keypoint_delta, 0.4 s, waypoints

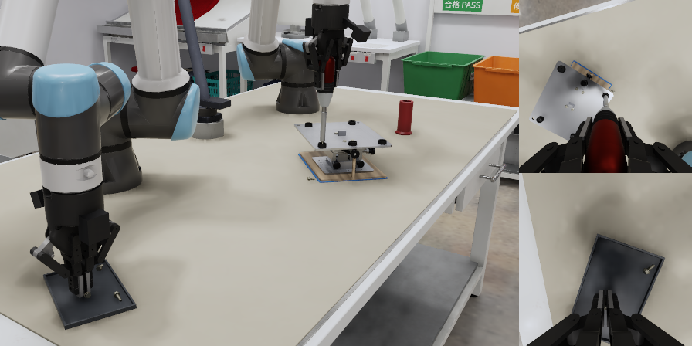R -252 403 667, -6 100 5, 64 0 77, 3. L 142 203 1145, -1 100 2, -74 1 -67, 38. Camera 433, 0 34 94, 100 0 0

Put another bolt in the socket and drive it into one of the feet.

R500500500503499504497499496 L499502500510499506494499494
